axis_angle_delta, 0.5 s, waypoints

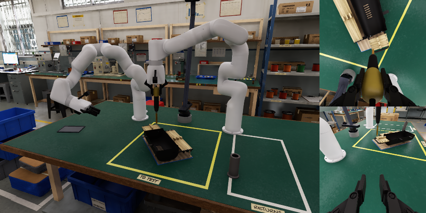R 367 -482 135, -28 86 -42, 95 31 0, 30. L 277 -97 273, 1 0 -100, 35 -94 1, 34. Camera 1280 342 530, -88 -37 -30, -38 92 -2

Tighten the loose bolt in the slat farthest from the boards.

right position: 0.0 0.0 0.0; rotation: -0.89 0.45 0.10 0.1
left position: 0.0 0.2 -0.7; gripper: 0.0
